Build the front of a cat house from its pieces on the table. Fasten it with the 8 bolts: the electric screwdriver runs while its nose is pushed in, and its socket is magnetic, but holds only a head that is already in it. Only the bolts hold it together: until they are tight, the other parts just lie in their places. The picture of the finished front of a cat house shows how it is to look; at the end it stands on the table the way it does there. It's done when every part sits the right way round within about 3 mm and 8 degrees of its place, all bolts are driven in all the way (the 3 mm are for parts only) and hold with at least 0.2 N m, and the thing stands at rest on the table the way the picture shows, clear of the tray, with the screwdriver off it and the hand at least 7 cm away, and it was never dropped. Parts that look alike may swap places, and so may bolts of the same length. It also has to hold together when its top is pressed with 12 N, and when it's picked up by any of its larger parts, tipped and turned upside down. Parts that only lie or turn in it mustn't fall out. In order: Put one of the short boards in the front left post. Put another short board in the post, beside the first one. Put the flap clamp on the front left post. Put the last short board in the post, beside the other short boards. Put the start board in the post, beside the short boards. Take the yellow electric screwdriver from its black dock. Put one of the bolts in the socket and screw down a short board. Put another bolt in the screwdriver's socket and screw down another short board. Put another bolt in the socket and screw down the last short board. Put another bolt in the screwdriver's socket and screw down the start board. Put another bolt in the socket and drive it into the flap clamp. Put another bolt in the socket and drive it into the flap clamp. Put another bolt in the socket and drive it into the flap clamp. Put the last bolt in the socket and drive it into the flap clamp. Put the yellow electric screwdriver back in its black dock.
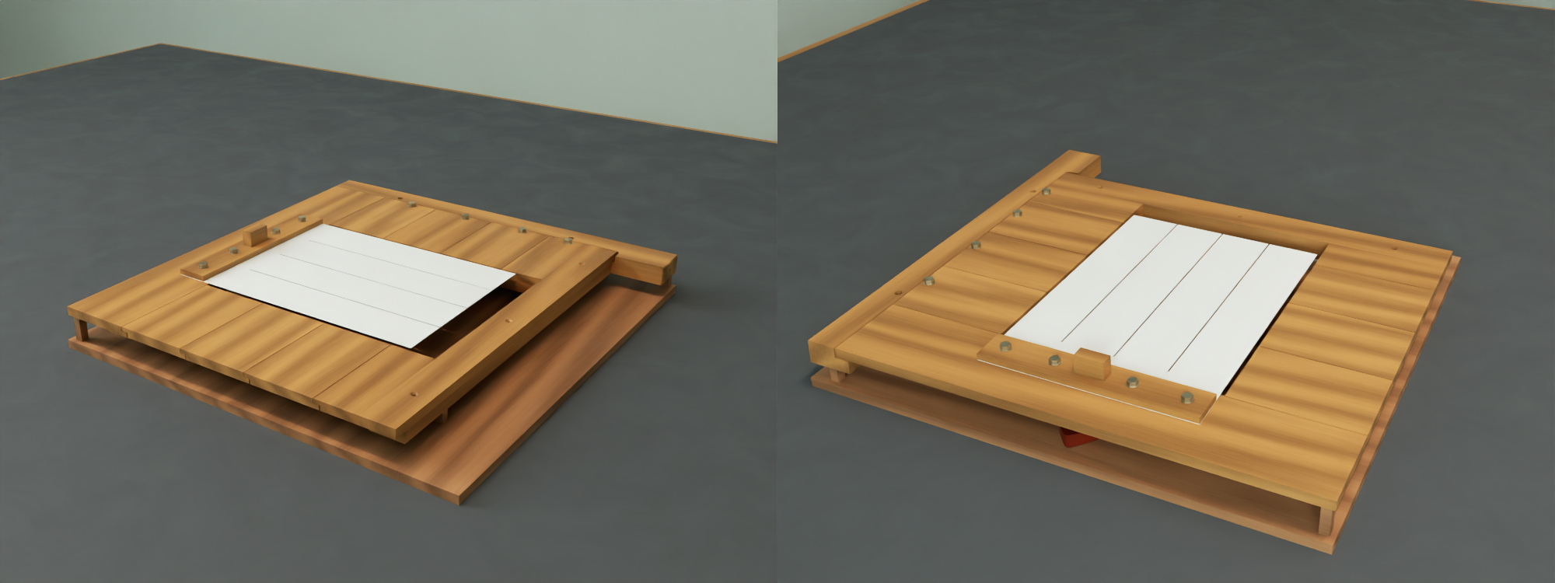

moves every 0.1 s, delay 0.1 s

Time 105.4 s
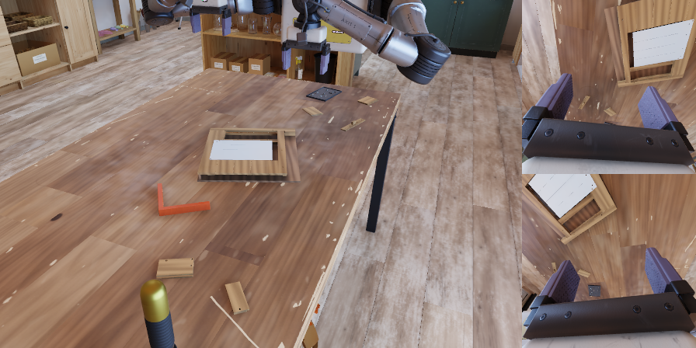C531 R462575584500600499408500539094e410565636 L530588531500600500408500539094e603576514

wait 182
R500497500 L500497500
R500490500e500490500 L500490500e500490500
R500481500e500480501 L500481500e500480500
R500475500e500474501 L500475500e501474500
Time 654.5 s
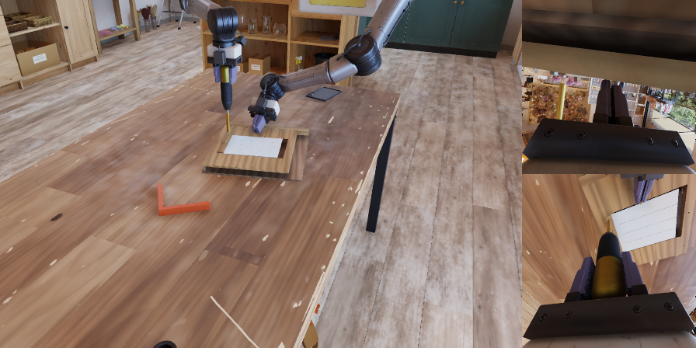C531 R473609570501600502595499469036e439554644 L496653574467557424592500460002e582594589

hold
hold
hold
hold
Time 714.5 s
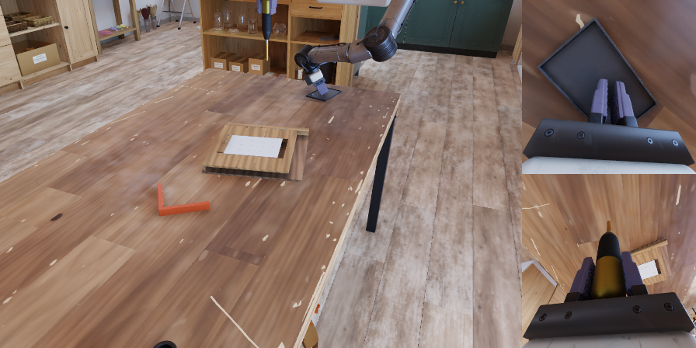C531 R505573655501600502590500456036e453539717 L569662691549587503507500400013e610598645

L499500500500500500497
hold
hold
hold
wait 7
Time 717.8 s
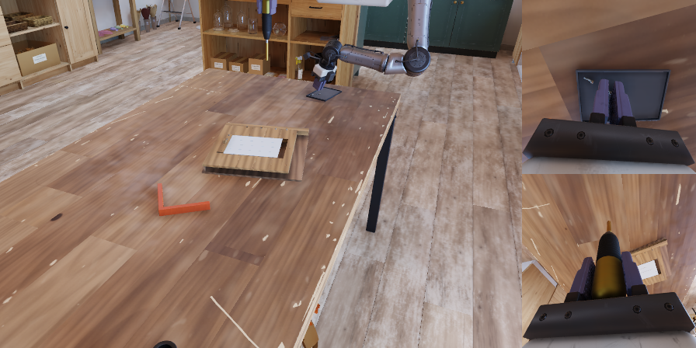C531 R505573655501600502590500456036e453539717 L561657692473594521563500578006e652620661

L496499498498461498500
L497499499499463498500
L498500499499465498500
L498500499499473498500
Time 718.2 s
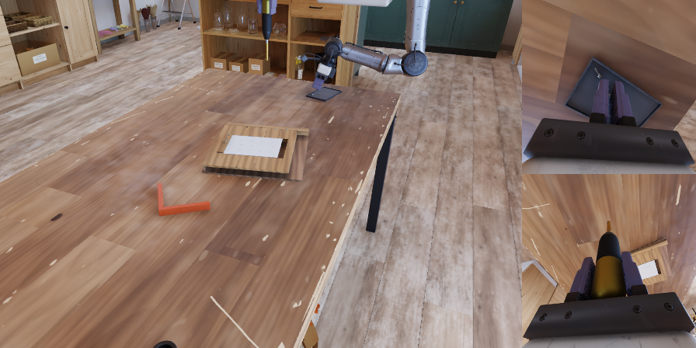C531 R505573655501600502590500456036e453539717 L560657692469595503511501599006e653626675

L498500499500482498500
L499500499500491499500
L500500499500497500500
hold
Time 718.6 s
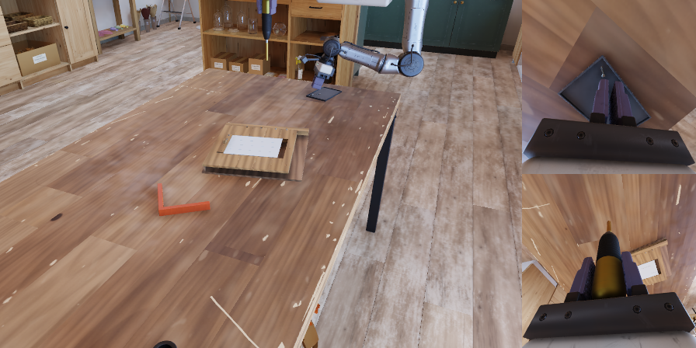C531 R505573655501600502590500456036e453539717 L559657692471596498493500600006e652627680

hold
hold
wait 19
L499503500
L498507499
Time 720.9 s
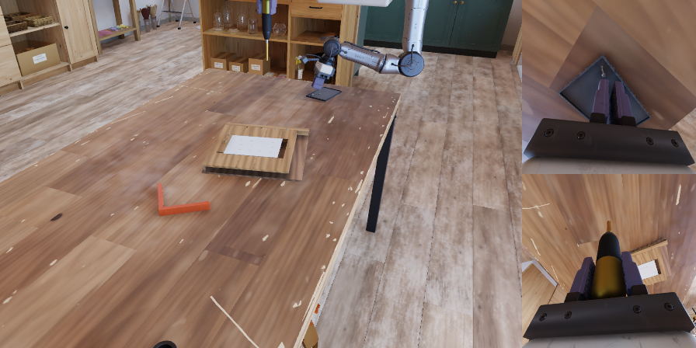C531 R505573655501600502590500456036e453539717 L559657692471596498493500600006e653627680

L497510499499500500500
L497511499499499500500
L498510500
L499507500
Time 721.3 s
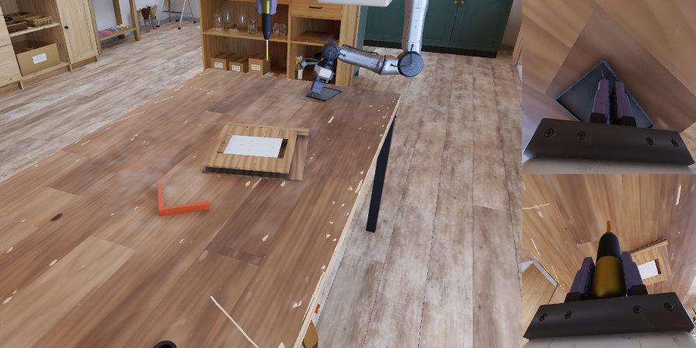C531 R505573655501600502590500456036e453539717 L558662691471596497493501600006e652627681

L499504500
L499503500
hold
L499500500500500500497
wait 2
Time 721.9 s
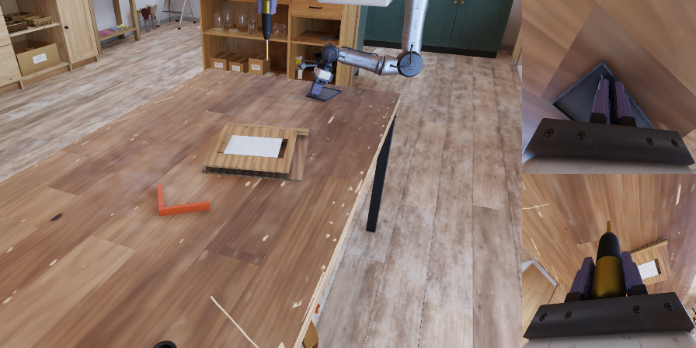C531 R505573655501600502590500456036e453539717 L558663691471596497493501600006e652627681

L499501500500500500509
L499500500500500500497
hold
hold
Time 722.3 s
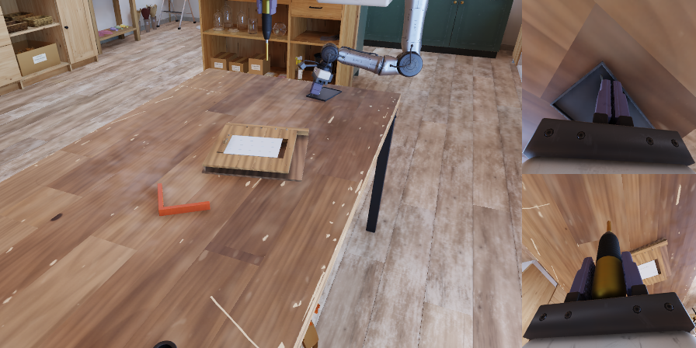C531 R505573655501600502590500456036e453539717 L558663692471596497493501600002e652627681

L500500500500500500509
hold
L500500500500500500497
hold
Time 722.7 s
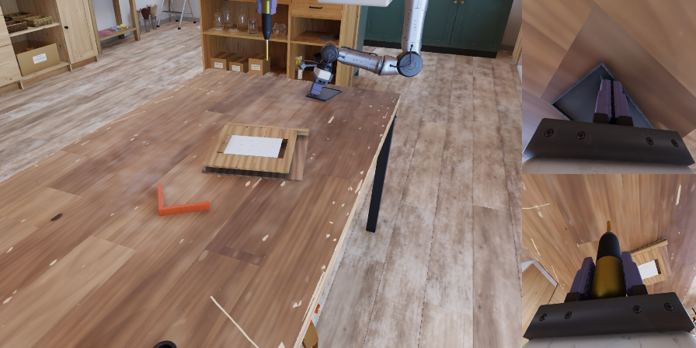C531 R505573655501600502590500456036e453539717 L558663692471596497493501600002e652627681

hold
L500500500500500500509
hold
hold
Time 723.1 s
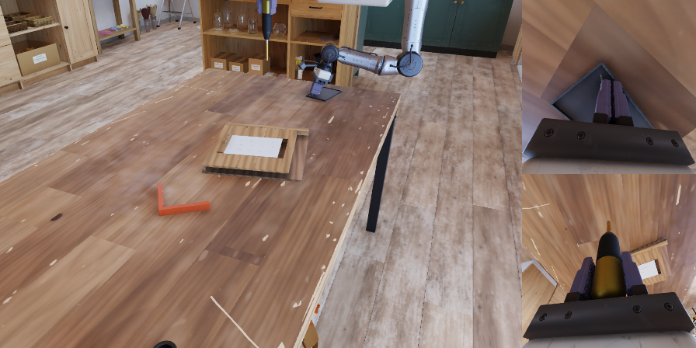C531 R505573655501600502590500456036e453539717 L558663692471596497493501600001e652627681

hold
hold
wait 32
L499498500
L499494500
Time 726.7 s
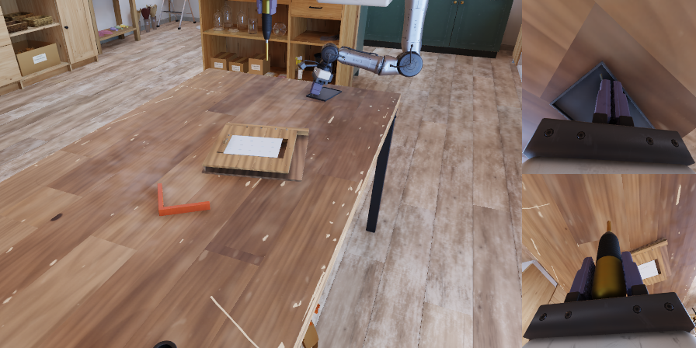C531 R505573655501600502590500456036e453539717 L558663692471596497493501600002e652627681

L497489501503499500500
L493485504509497499500
L489483507516493497500
L485483510524488495500
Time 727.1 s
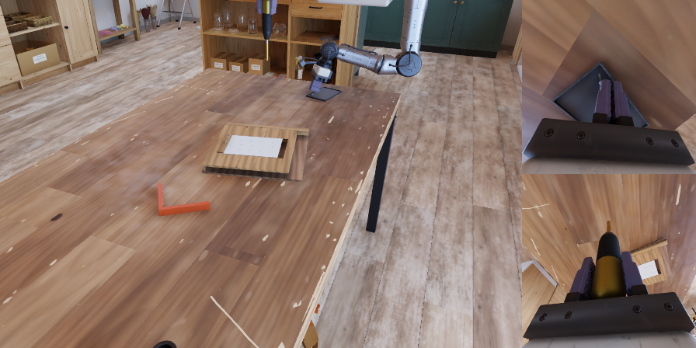C531 R505573655501600502590500456036e453539717 L556658693472596505489492599002e648627683

L482484510529485493500
L481485509530482492500
L481485507530480491500
L480485502529480491500
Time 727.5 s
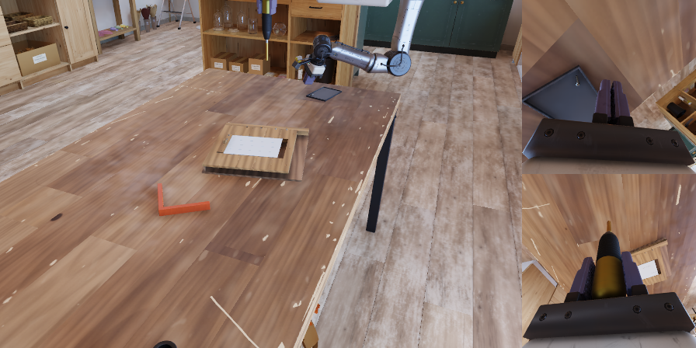C531 R505573655501600502590500456036e453539717 L548650697476589539463454581002e637628691

L478485497528479490500
L477485493527478489500e477495501
L475486490527477489500e483494486
L474487484526477488500e486493478
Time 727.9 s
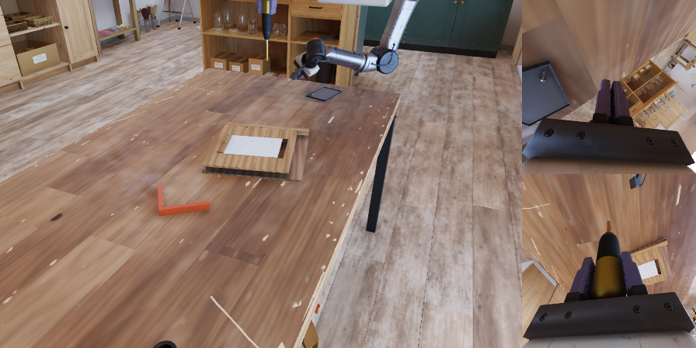C531 R505573656501600502590500456036e453539717 L538643695471569566434435539002e626626692

L472489480526477488500e489492472
L470491476526476489500e490492472
L470493472526476488500e490492476
L470494469526476488500e489491477
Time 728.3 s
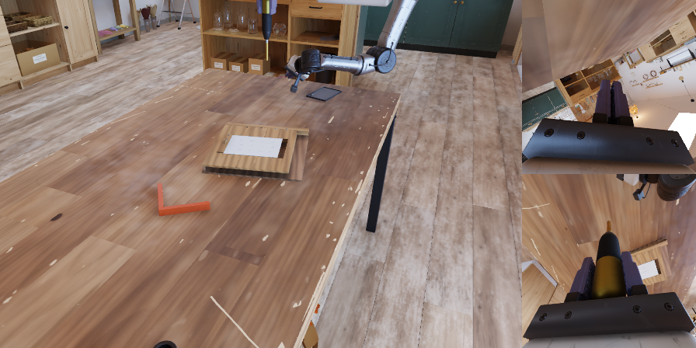C531 R505573655501600502590500456036e453539717 L525639686455546576419444486002e621622680

L469497466526476489500e488489478
R500499500 L469500462525476489500e486488482
R501506500 L470502459524477489500e485488482
R501516500 L473503459523479490500
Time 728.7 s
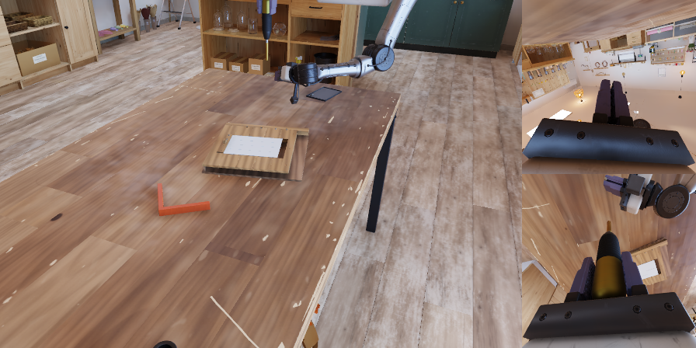C531 R505573655501600502590500456036e453540717 L512638670435525571424473440002e615617671

R500520499 L479503465519482493500e487489487
R499517500 L487502477512487495500
R500511500 L495502486506493497500
R500504500 L499501495502497499500
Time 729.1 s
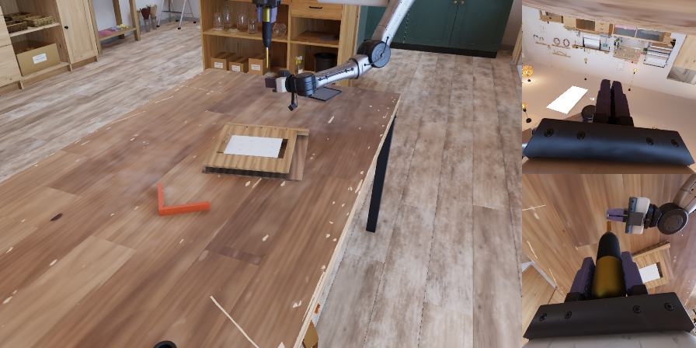C531 R505581655501600502590500456036e453543718 L504639656421516560439498421002e611613668

hold
L500501500500500500500
hold
hold
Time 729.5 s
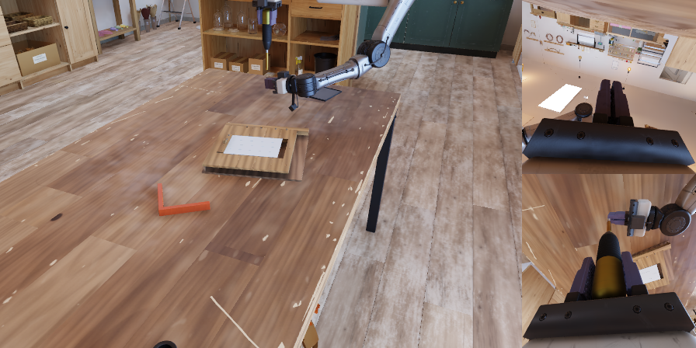C531 R505582655501600502590500456036e453543718 L504639655421515559440499420002e611613668

hold
R500499500
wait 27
R499502500
R499505499
R500510499
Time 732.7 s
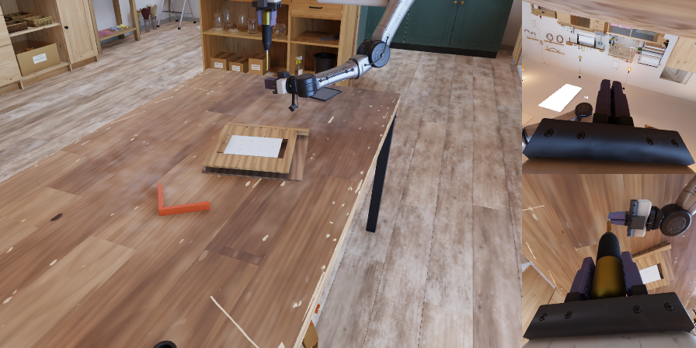C531 R505584655501600502590500456036e453544718 L504639655421515559440499420002e611613668

R501513499
R500511500
R500507500 L500499500
R500504499 L499499500
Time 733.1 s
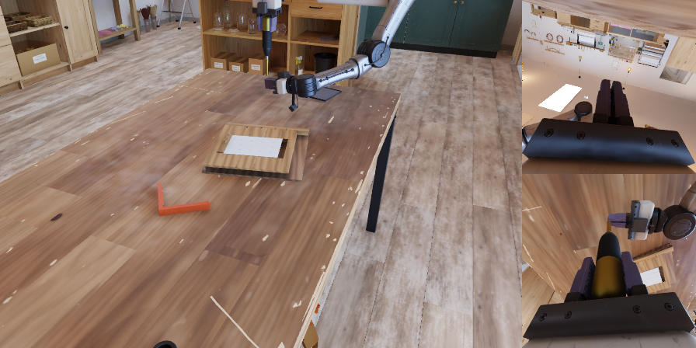C531 R505589655501600502590500456036e453546718 L504639655421515559440499420002e611613668

R500503499
R500502500
R499503500
R499503500
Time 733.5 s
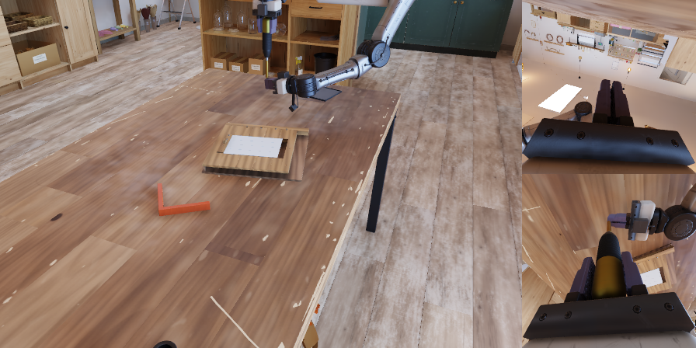C531 R505590655501600502590500456036e453547718 L504639655421515559440499420003e611613668

R500502500500499500500
R501501500499483500500
R501501500499462500500
R500501500500452499500
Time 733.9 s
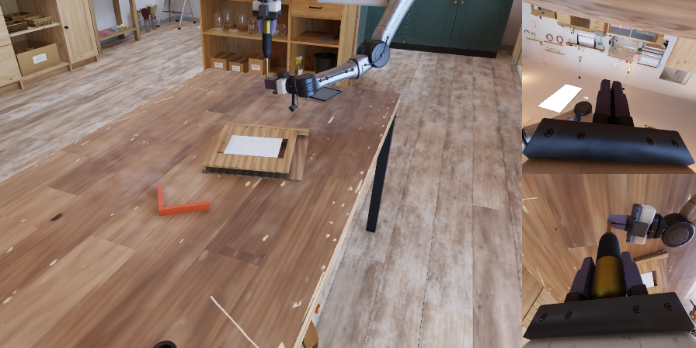C531 R506590655501600502598500482036e453547718 L504639655421515559440499420002e611613668

R500501500500450499500e500496500
R500501500500454499500
R500501500500462500500
R500501499500488500500
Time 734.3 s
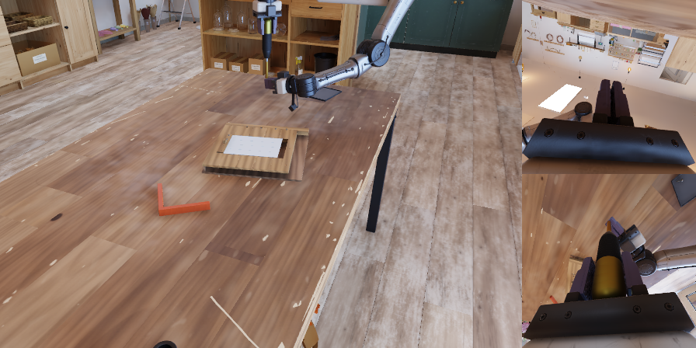C531 R506591655499600502588500548036e453546718 L504639655421515559440499420002e611613668

R500500499500518499500
R499500500499538499500
R500500500499547500500
R500500500500550500500e500500500
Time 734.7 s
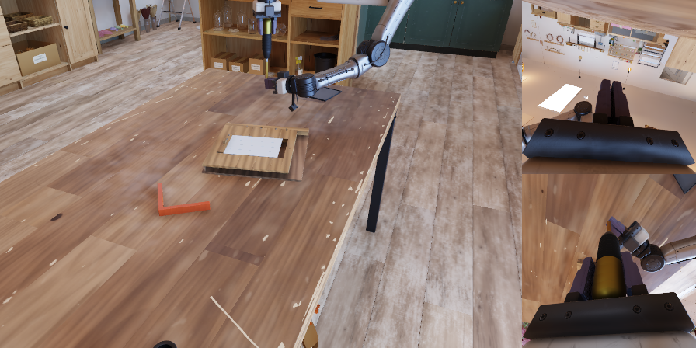C531 R505591655500600502600500503036e453547718 L504639655421515559440499420002e611613668

R500500499500550500500
R500500499500550500500
R500500500499550500500
R500500500499547499500
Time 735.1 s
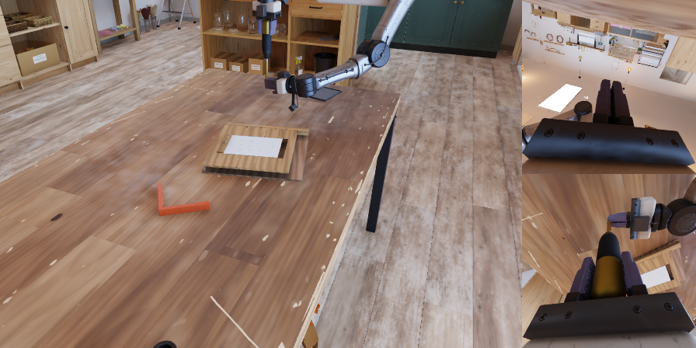C531 R505591655501600502574500433036e453548718 L504639655421515559440499420002e611613668

R500500500499543499500e499500502
R500500499500528499500 Le501500498
hold
hold
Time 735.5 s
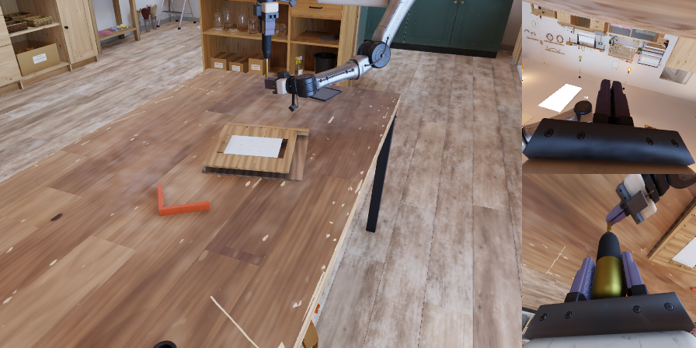C531 R505591655502600501540500409036e453547718 L504639655421515559440499420002e611613667

R501501500
hold
hold
hold
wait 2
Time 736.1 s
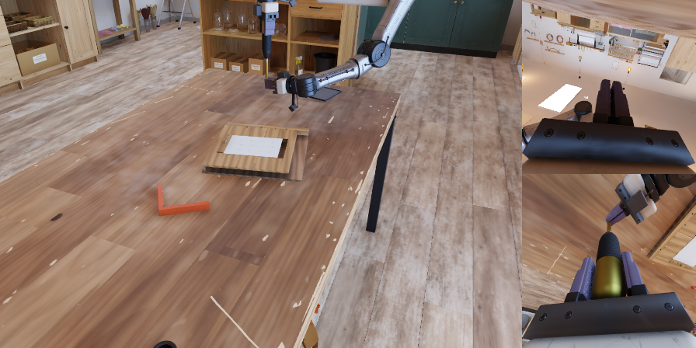C531 R505591655502600501541500409036e453547718 L504639655421515559440499420002e611613667

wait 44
L499500500500500500515
R500499500 L499500500500500500510
R500498500
R500497499
hold
hold
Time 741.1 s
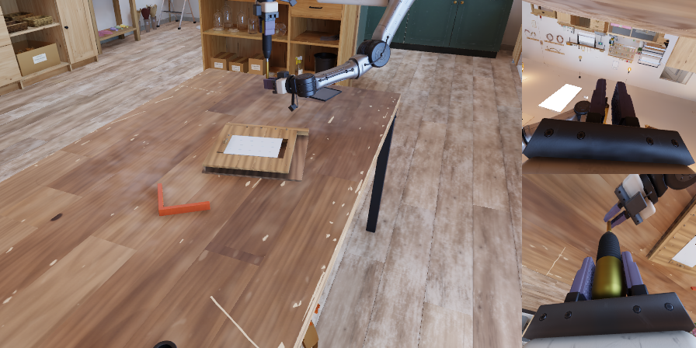C531 R505590655503600501541500409036e453547718 L504639655421515559440499420012e611613667

hold
R499495501
R499490501 L500500500
R499483501500499501500 L502499499
R499477501500496501500 L505499497500500500497
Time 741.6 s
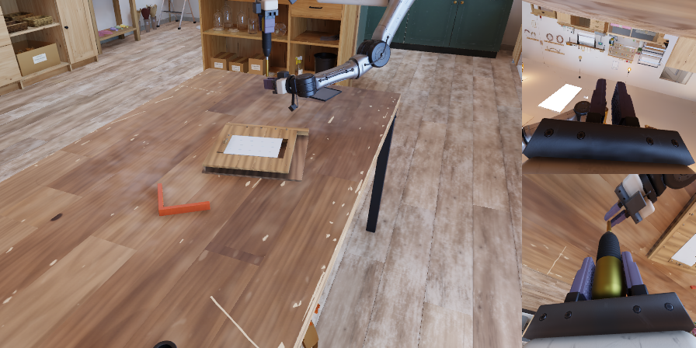C531 R505587655502600501541500409036e453546719 L505639655421515559440499420012e611613667

R500475500500488500500 L510500496499502498509
R500477501500479500500 L515500496497506496500
R501479500499472500500 L520503502492513492500
R501481501499469500500 L524507510486520487500
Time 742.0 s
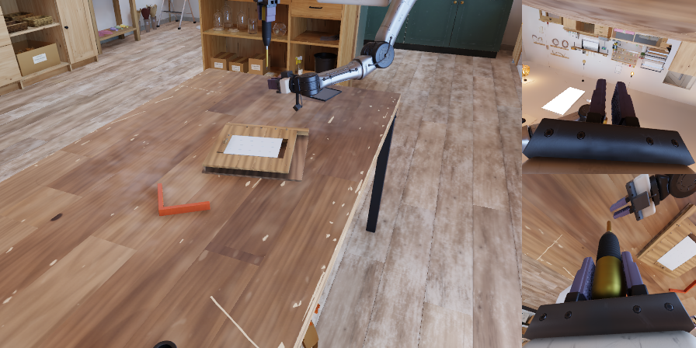C531 R505577656502600501566500425036e453542718 L511639655428524565432499426011e616613663

R501485500500473500500 L526508516481525485497
R500490500500481500500 L527508519478528485500
R500494500500490500500 L527507519477529487500
R500497500 L527506518475530489509
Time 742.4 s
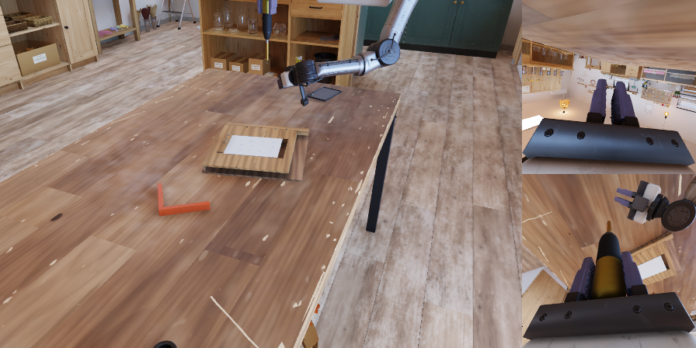C531 R505572656501600501585499448036e453540717 L522643663465559573409498459008e617609654

L527506517473530492500
L526506517473530495500
L525507517473529498500e499490487
L523506516473529501500
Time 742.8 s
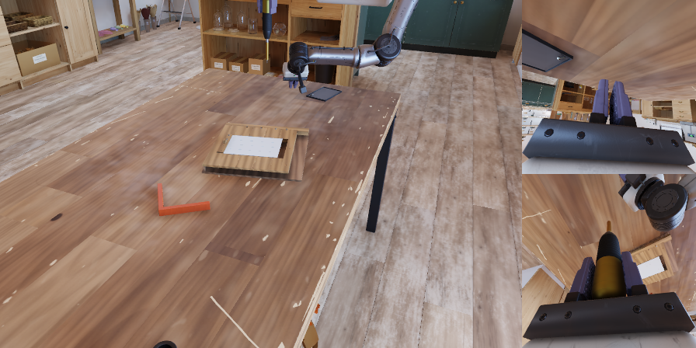C531 R505572656501600501586499448036e453540717 L534646671500586550400498503010e616604648

L522506515473530504497
L520505515474529507500
L519504515475529510500
L518504516476529513509
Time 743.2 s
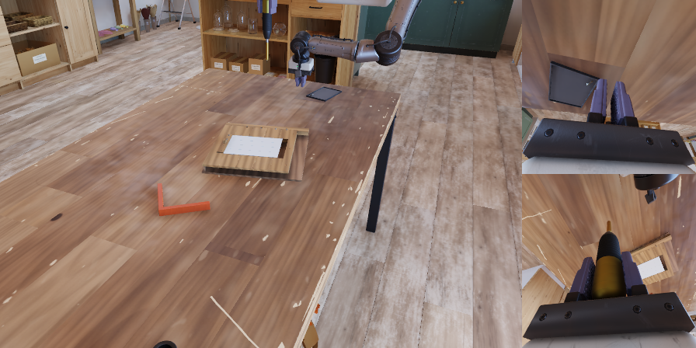C531 R505572656501600501585499448036e453540717 L543648678504599510411499547005e618602644

L517504516478528515500e509494489
L516505516481527516500
L513507513486523515500
L510511510490517511500
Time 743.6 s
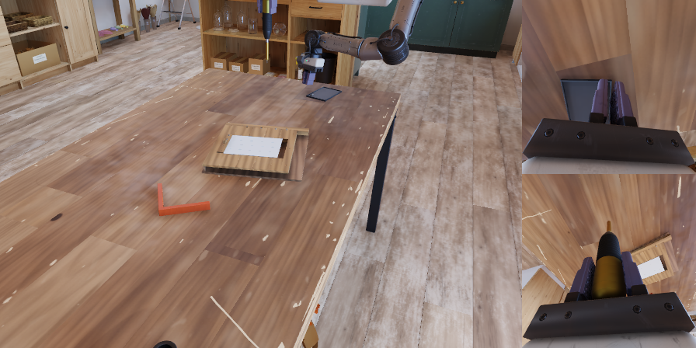C531 R505572656501600501585499448036e453540717 L550651685479596483437500578009e623600640

L505512505494510507500
L501511501
L499507499
L499503500
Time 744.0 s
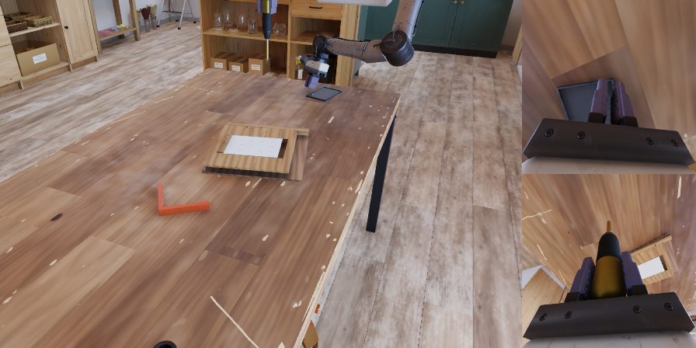C531 R506572656501600501585499448036e453540717 L551655687471594480444500583009e625601640

hold
hold
hold
hold
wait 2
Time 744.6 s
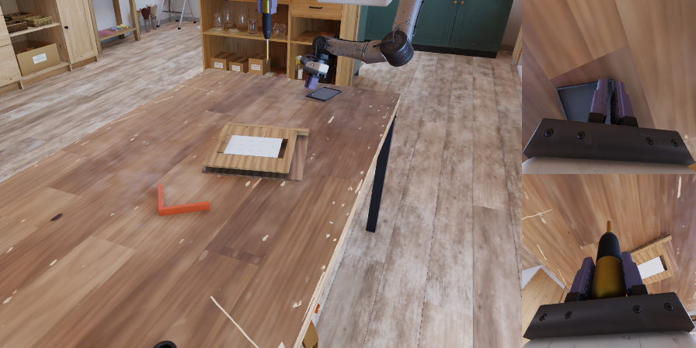C531 R506572656501600501585499448036e453540717 L551655687472594481444500583009e625601641

hold
hold
hold
hold
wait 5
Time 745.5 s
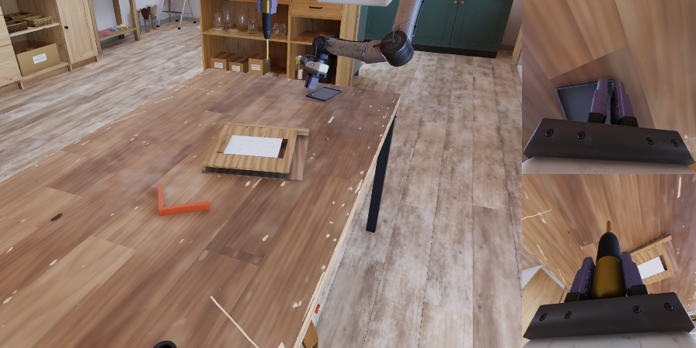C531 R506572656501600501585499448036e453540717 L551655687472594481444500583009e625601641

hold
hold
L500500500499502501500
L501501500498503503500
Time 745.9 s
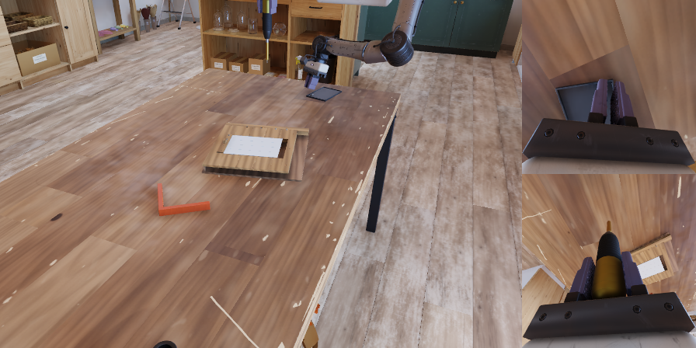C531 R505572656501600501585499448036e453540717 L551655687471594480444500583009e625601640

L501504500497506506500e504498495
L501506500496509509500
L500507500496508508500
L500508501496506506500
